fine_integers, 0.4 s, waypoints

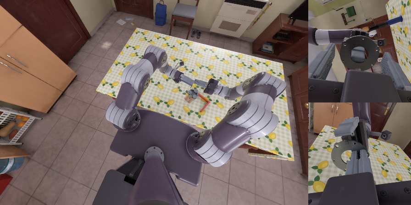R 458 -111 283, 12 99 -7, 87 -7 50, 4. L 446 -88 271, -26 -97 0, 49 -13 -86, 90. Base. Camera -3 19 874, 35 13 -93, 35 -94 0
45831,-11147,28279,-10735,-16153,-16130,444,44570,-8776,27146,8012,19319,-20821,9034,0,0,0

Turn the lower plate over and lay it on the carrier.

46229,-12549,27412,-12239,-16464,-16508,38,45269,-5731,26647,6967,19864,-20107,9034,0,-1,0
